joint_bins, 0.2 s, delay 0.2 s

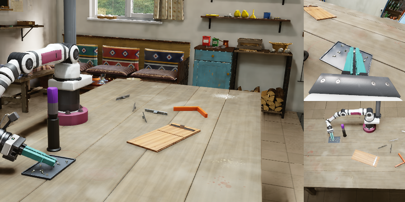R joints 91 85 47 25 107 7, 200 -459 787, 87 30 -40, 34 -94 5, 6. Camera 752 -1339 1242, -26 93 -25, 96 28 4

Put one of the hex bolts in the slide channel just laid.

128 130 126 128 128 128 0
